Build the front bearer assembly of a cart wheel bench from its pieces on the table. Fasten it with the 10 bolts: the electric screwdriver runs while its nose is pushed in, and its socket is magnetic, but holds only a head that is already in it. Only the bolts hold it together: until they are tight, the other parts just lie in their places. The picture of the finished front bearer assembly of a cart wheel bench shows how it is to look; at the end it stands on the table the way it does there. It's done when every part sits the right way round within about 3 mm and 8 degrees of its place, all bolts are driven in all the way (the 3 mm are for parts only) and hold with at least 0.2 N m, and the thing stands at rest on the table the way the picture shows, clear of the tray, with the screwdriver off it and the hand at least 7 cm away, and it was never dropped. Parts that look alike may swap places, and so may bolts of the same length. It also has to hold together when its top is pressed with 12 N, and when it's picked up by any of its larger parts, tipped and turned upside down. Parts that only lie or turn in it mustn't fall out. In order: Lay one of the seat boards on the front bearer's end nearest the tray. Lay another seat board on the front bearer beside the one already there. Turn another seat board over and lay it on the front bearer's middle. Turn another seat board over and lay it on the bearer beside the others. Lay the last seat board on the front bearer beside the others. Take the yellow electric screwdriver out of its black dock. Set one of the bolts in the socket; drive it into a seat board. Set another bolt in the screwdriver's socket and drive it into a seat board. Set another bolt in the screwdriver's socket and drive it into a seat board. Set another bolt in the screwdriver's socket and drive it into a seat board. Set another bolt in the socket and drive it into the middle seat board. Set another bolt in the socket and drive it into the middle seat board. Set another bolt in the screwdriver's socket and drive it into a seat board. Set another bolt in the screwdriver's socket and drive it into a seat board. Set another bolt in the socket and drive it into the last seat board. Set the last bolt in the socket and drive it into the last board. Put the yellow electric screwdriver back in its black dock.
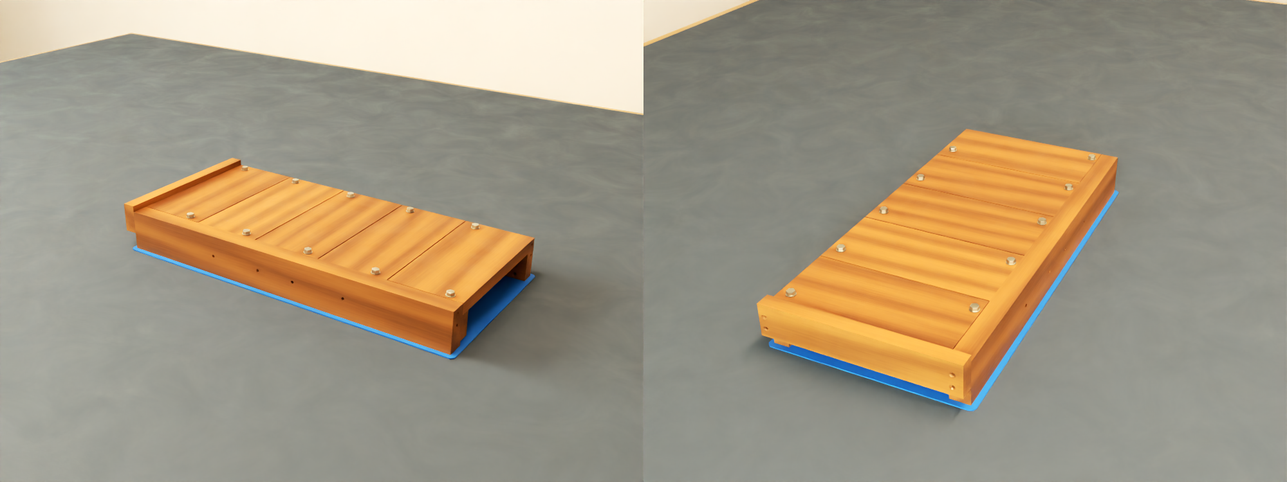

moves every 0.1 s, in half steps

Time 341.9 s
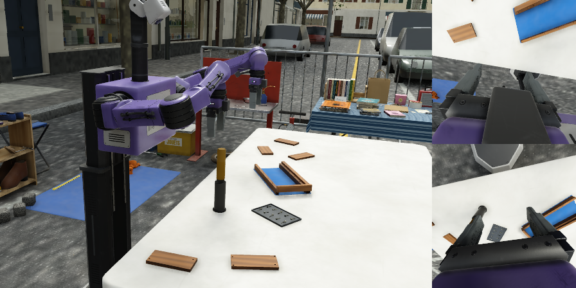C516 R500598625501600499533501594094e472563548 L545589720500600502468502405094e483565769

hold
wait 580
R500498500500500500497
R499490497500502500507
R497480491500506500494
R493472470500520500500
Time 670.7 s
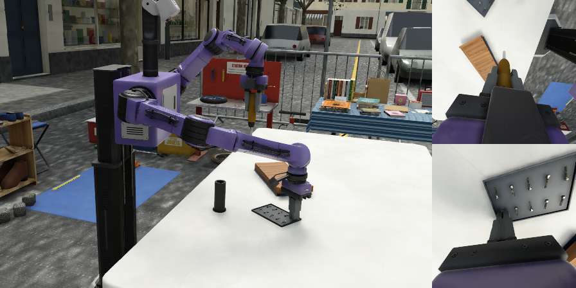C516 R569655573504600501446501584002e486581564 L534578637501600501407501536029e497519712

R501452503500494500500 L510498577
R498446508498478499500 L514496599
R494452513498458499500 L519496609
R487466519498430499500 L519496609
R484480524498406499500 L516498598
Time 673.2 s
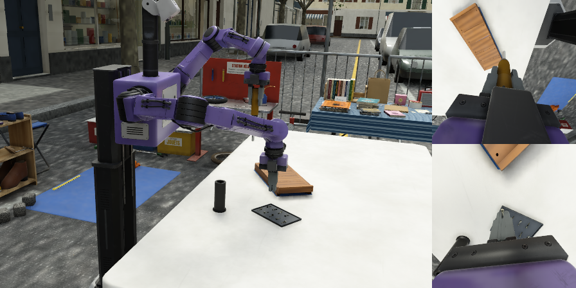C516 R553643601502600502598498479002e482565558 L539577667501600501407501536029e496517738

R474498546526418498500
R472498554544442500500
R466498565562466504500
R464494572575484508500
R463490574580494512500
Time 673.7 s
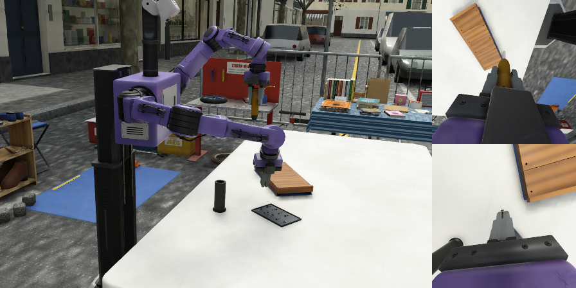C516 R546642614495592539599499513002e478571553 L539577667501600501407501536029e496517738

R464486572584498515500
R466484571584500515500
R466482571584500515500 L500498500
R466480571584500515500
R465478568584498513500
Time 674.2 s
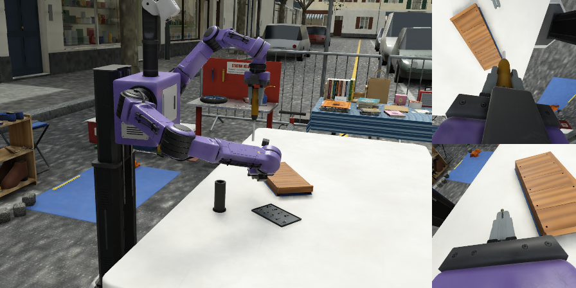C516 R538639629486553584599501516002e472586550 L540577667501600501407501536029e496517738

R465478562580500514500
R468480553573500514500
R476484541558500511500
R482490528542500507500
R491494516524500504500
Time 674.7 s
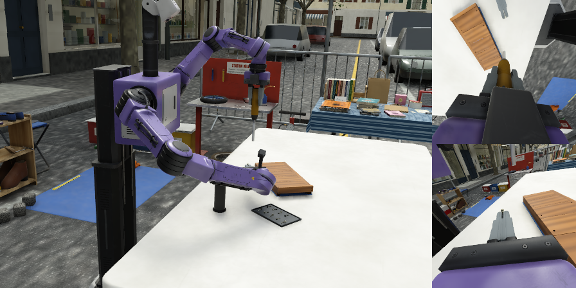C516 R532636639483511598599501517002e470600554 L540577667501600501407501536029e496517738

hold
hold
hold
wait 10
L497500495
L496502486
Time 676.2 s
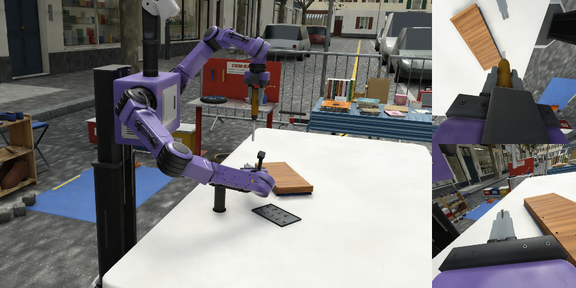C516 R532636640483508598599501517002e469602555 L539578666501600501407501536029e496517738

L494506468
L488512448
L484520427
L481526412
L479530409
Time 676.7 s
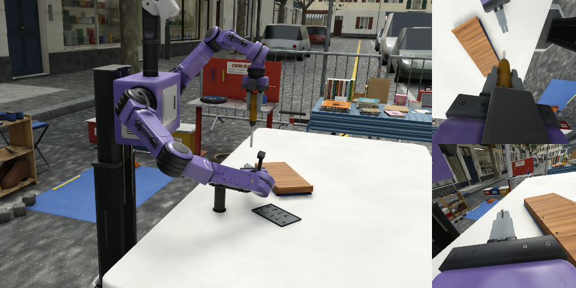C516 R532636639483508598599501517002e469602555 L537581653501600501407500536029e497517728

L481530416
L483530431
L485526449
L488522465
L492516479e509508484
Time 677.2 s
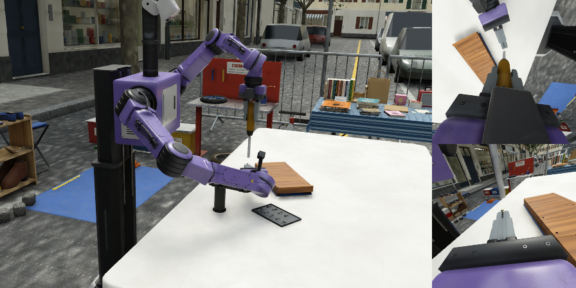C516 R532636639483508598599501517002e469602555 L534588640501600501407501536029e499519716

L494510487
hold
hold
L500498500
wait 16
L497502501
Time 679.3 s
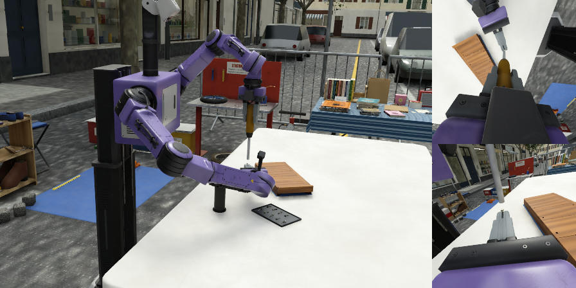C516 R532636639483508598599501517002e469601555 L533589639501600501407501536029e500520715

L497506501
L497512501
L497514501
L497516501
L497516501
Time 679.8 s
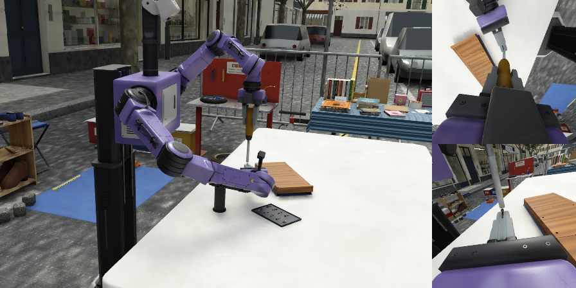C516 R532636639483508598599501517002e469601555 L533592639501600501407501536029e500520715

L497514501
L497510501
R499496502 L497510501
L497512501
L498512499
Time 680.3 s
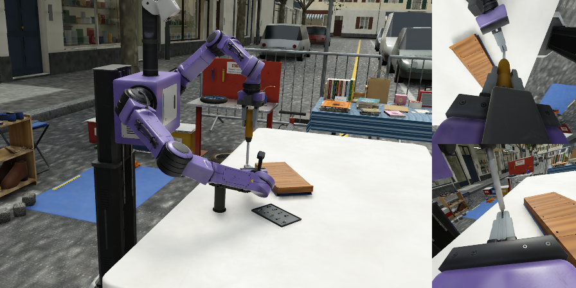C516 R532636640483509598599501517002e469601555 L532594640501600501407501536029e500521715

L498512499
hold
hold
hold
L499502502
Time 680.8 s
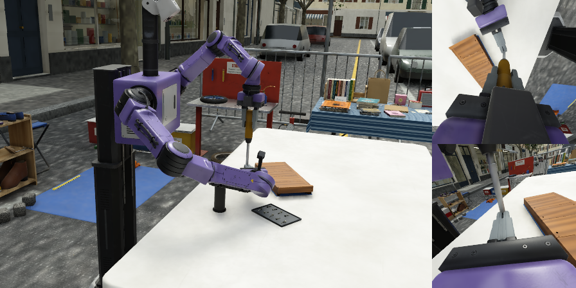C516 R532636640483509598599501517002e469601555 L532594639501600501407501536029e501521715

L500498500
L500496500
hold
L500498500
hold
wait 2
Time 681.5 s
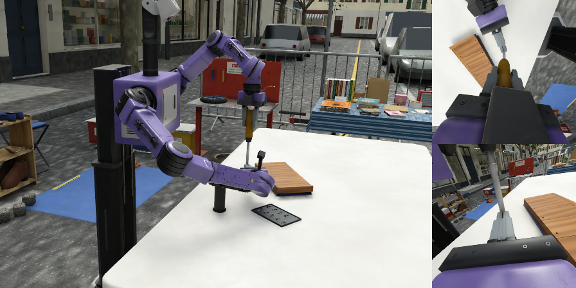C516 R532636640483508598599501517001e469601555 L533594639501600501407501536029e501521715

hold
hold
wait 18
R498500499500498500514
R498500499500498500509
hold
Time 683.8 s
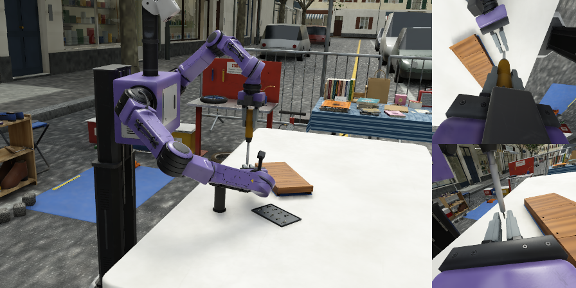C516 R532636639482508598598501518012e470601555 L533594639501600501407501536029e501521715

hold
hold
hold
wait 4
R501500498 L497496501
R501498490 L497488501
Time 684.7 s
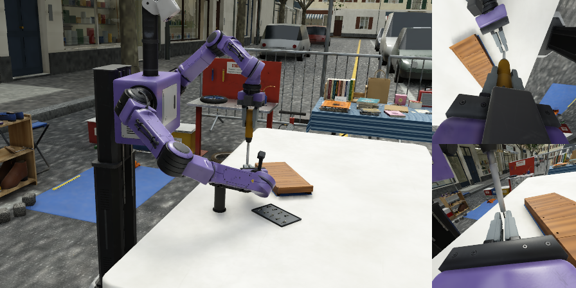C516 R532636639482508598598502518010e470601555 L532594639501600501407501536029e501521715

R503498478497500501500 L501482503
R509498459492500506500 L509474511
R515502442482500511500 L519474525
R520506427465500522500 L535480547
R523510417450498530500 L548490566
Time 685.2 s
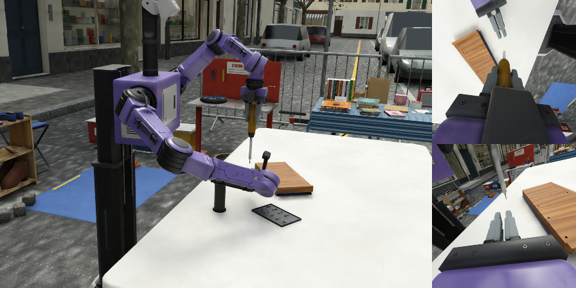C516 R535636628481519596598512517010e470597553 L536589644501600501407501536029e500520718

R527514410435502538500 L561500583e516512560
R529514406426506541500 L566506593
R530514402420510543500 L569512596
R529512400419516541500 L569514598
R529512398416520538500 L569512598
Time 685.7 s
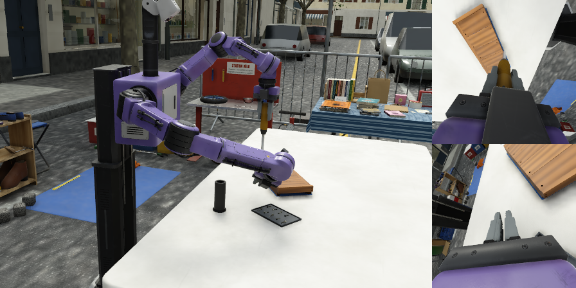C516 R541639608475560576589545494010e475583552 L551591664501600501407501536029e503523731

R532510397415524533500 L571510599
R532508395415528527500 L573508600e514528553
R533506393417534523500 L574510600
R533504393417536517500 L573512598
R534504396416538512500 L568512594
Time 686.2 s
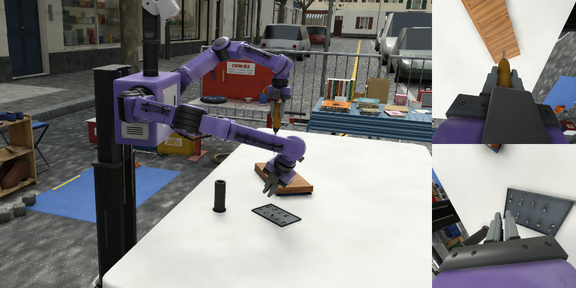C516 R548641585473590535573543447010e481571557 L567594685501600501407500536029e506528742

R537504394416540506500 L560518585
R536506398420540501500 L550524571
R531514411430536496500 L536532552
R524524428443530494500 L524532531
R516534451461520496500 L511526516
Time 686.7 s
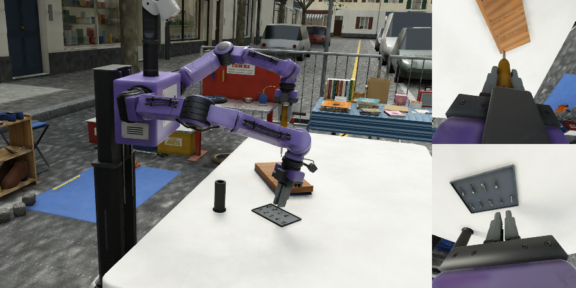C516 R555643566477597493554506416010e486566563 L576600698501600501407501536029e508534747

R507540471478510497500 L504520506
R502538486488504498500
R499528496
R501516498
hold
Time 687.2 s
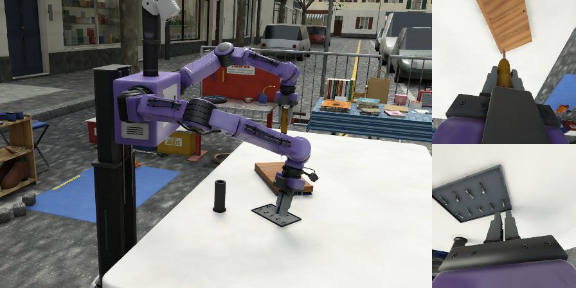C516 R555649563478597486551499414010e488569566 L576602698501600501407501536029e509535747

hold
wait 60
R500502500 L500500500
R500504500 L502502501
R501510503 L502506501
R501516504 L503510503
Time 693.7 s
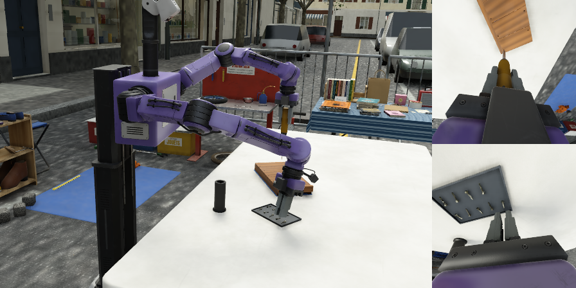C516 R555650563478597486551500414010e488570566 L576603698501600501407501536029e509535747

R503522505500498500500 L501514503
R503524503 L501514503e506512506
R503522503 L502512501
R502516501 L500508500
R501510498500500500497 L499508502
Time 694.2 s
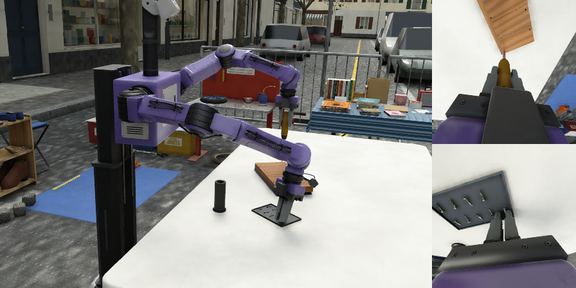C516 R556655564478597486552500415010e489573568 L577606699501600501407501536029e510537748

R499506497 L498506499
R498504499 L498504499
L498502499
L500502500
R502500501
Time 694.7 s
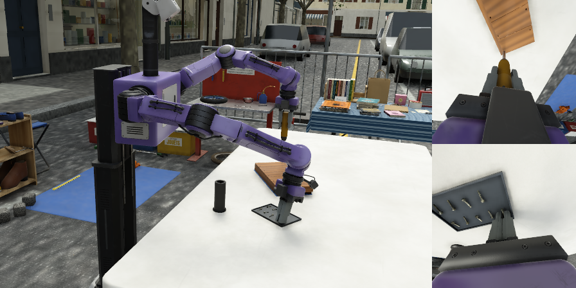C516 R556656564478597486552500415005e490573568 L577607699501600501407501536029e510537748

R503500503501500498500
R505500504501500496500
R503500503504500493500
R504502501508500488500
R502504501512500483500
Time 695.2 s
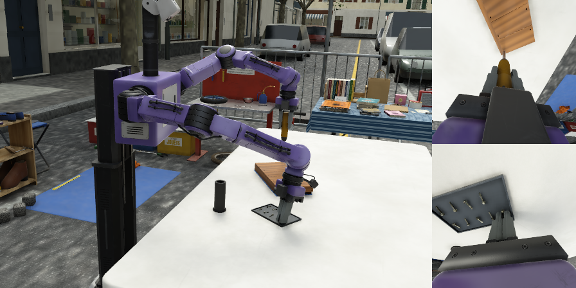C516 R557656564481597488552500415005e488573566 L577608699501600501407501536029e511538748

R501504503513500479500
R501504503513500479500
R499502502512500483500
R500502500508500488500
hold
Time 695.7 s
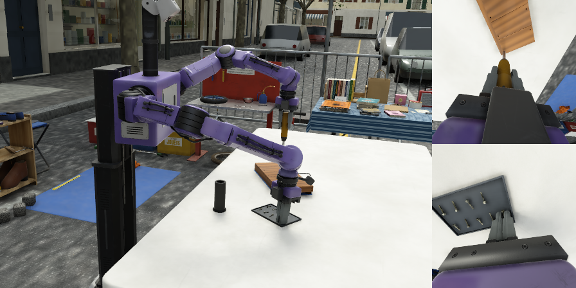C516 R557657565495600497552500415005e482572558 L577608699501600501407501536029e511538748

hold
hold
hold
R500500500500500500495
hold
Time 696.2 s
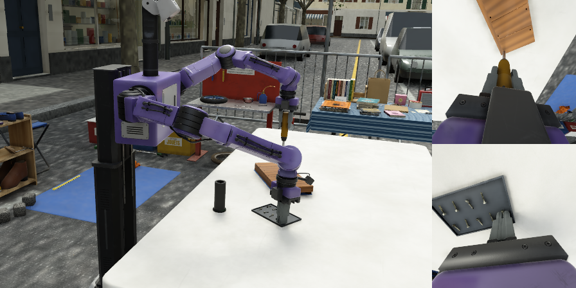C516 R557657565496600497552500415002e481573557 L577608699501600501407501536029e511538748

hold
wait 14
R498498499
R498492499 L498500499
R498482499 L498502499
R499466502 L498506499
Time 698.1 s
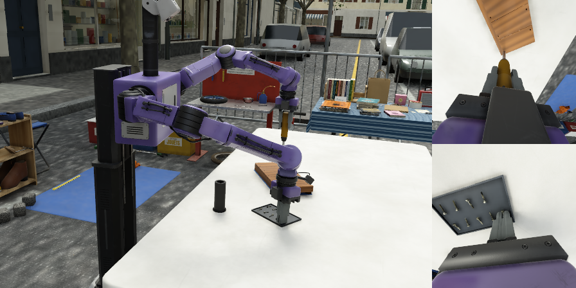C516 R557656565496600497552500415002e481572557 L577608698501600501407501536029e511538748

R498454508504498501500 L498508499
R493448523512490502500 L500512500
R484452541525482502500 L500512500
R476462568539472502500 L500514500
R470476591552462500500 L500514500
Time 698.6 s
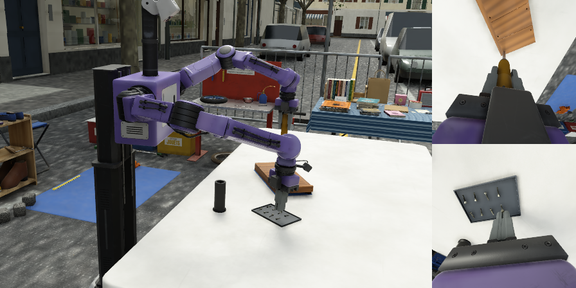C516 R555646571495599509559510420002e478568554 L577609698501600501407501536029e511538748

R464484610563454500500 L502514501
R461486620571452496500
R463484620575452491500 L499512502
R462484622576454485500
R464484621576458479500
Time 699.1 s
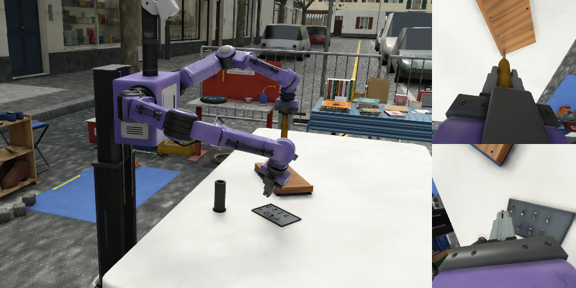C516 R547643595488585552582538458002e474575550 L577610698502600501407501536029e511538748

R464484623578462475500 L499512502
R464484621579466471500
R465482619578470469500
R466480615579474465500
R466478611578480462500
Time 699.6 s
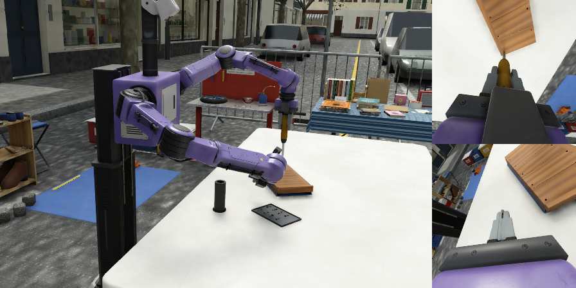C516 R539639621483548586595530502002e472588550 L577610698502600501407501536029e511538748

R466482603573486463500
R471484589565490469500 L499514502
R476488568550494474500
R483492545535498484500
R492496525518500491500
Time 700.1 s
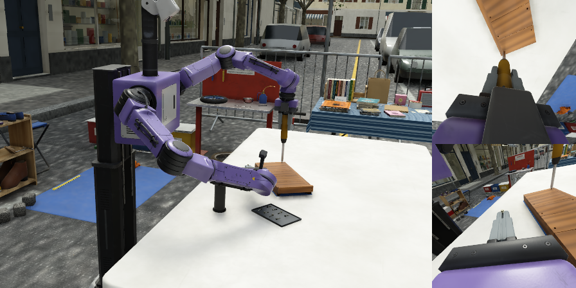C516 R533636638482511598598504518002e470601555 L577610698502600501407502536029e511538748

R497498509508500496500
R501500504 L502516501
hold
hold
L500516500
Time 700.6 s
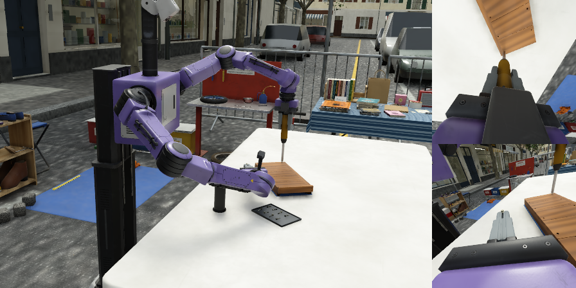C516 R532636640482508598598501518002e470602555 L577610698502600501407501536029e511538748

hold
hold
L499516502
hold
hold
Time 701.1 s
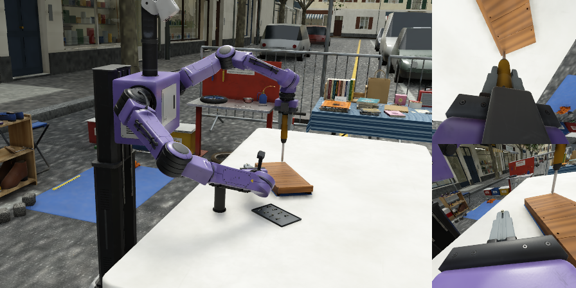C516 R532636640482508598598501518002e470602555 L577610698502600501407501536029e511538748

L499518502
hold
hold
hold
hold
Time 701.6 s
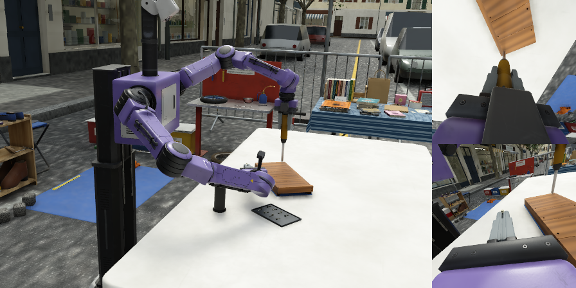C516 R532636640482508598598501518002e470602555 L576610698502600501407502536029e511538748

hold
L499520502
hold
hold
hold
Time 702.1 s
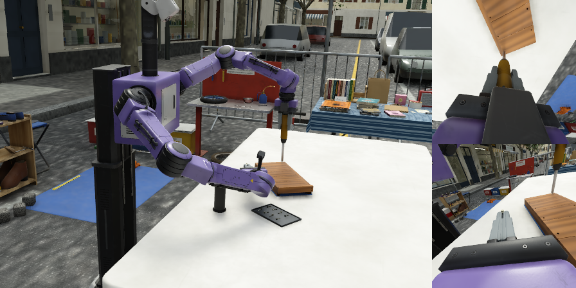C516 R532636640482508598598501518002e470602555 L576610698502600501407502536029e511538748

L501522503
hold
hold
hold
hold
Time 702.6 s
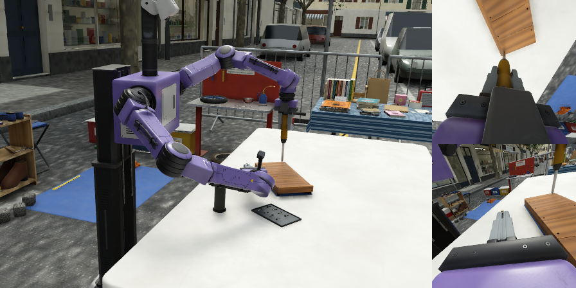C516 R532636640482508598598501518002e470602555 L576610698502600501407502536029e511538748

hold
hold
hold
L501524503
hold
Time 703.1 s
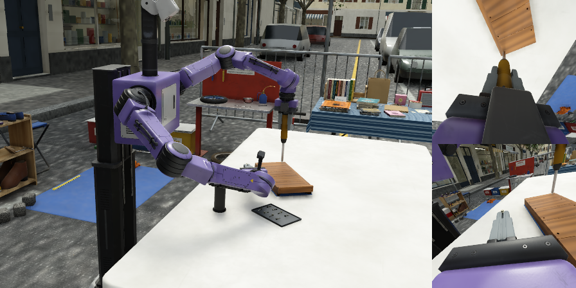C516 R532636640482508598598501518002e470602555 L577610698502600501407502536029e511538748

hold
hold
hold
hold
hold
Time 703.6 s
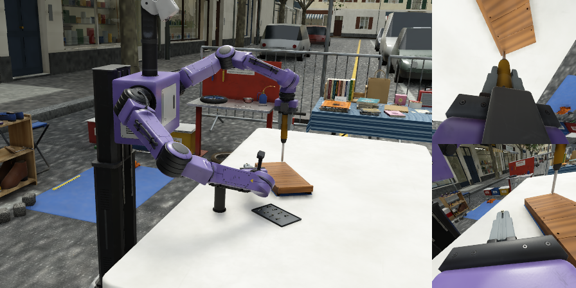C516 R532636640482508598598501518002e470602555 L576610698502600501407502536029e511538748

hold
hold
hold
hold
hold
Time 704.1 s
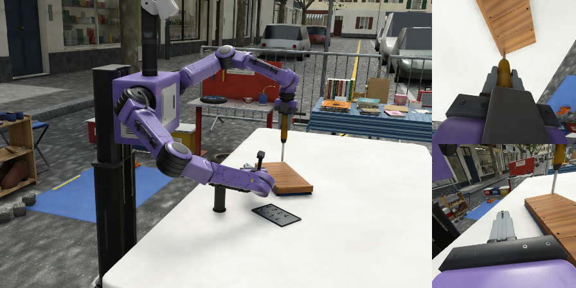C516 R532636640482508598598501518002e470602555 L576610698502600501407502536029e511538748

hold
hold
hold
hold
hold
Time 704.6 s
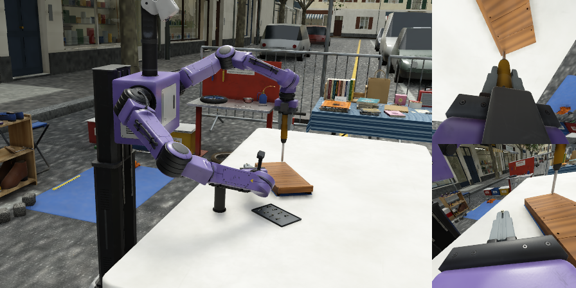C516 R532636640482508598598501518002e470602555 L576610698502600501407502536029e511538748

hold
L502520501
L502516501
L502508501
L500498500
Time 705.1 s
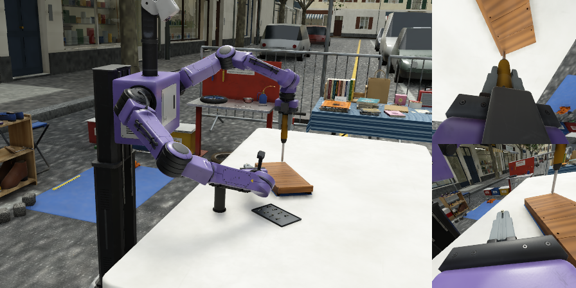C516 R532636640482508598598501518002e470602555 L577610698502600501407501536029e511538748

L499486502
L497476501
L498470499
L499462497
L499468497
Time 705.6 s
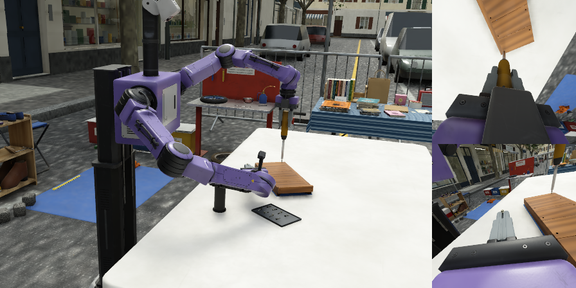C516 R532636640482508598598502518002e470602555 L577605698501600501407501536029e510536747

L499476497
L500486500
L500492500
hold
hold
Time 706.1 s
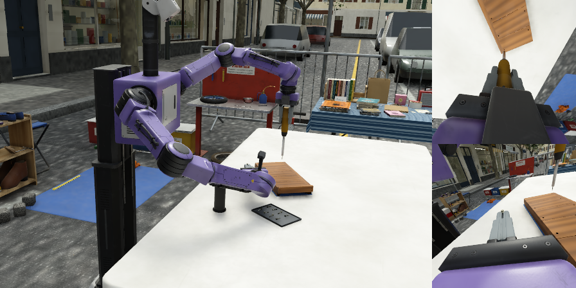C516 R532636640482508598598502518002e470602555 L577602698501600501407501536029e509535747

hold
hold
hold
hold
hold
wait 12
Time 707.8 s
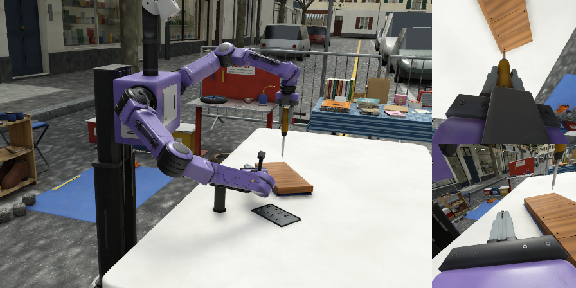C516 R532636640482508598598502518002e470602555 L577602698501600501407501536029e509535747

hold
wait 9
L500500500
L500504500
L499510502
L499514504
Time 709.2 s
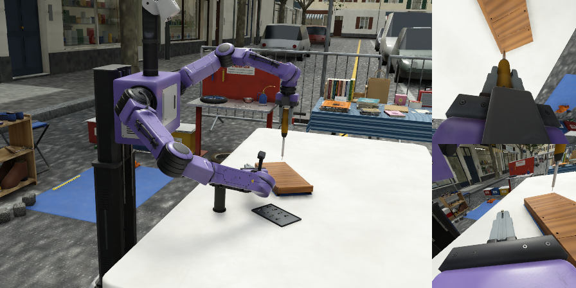C516 R532636640482508598598502518002e470602555 L577603698501600501407501536029e510535747

L499516504
L499514502
L500510500
L500506500
L499504502
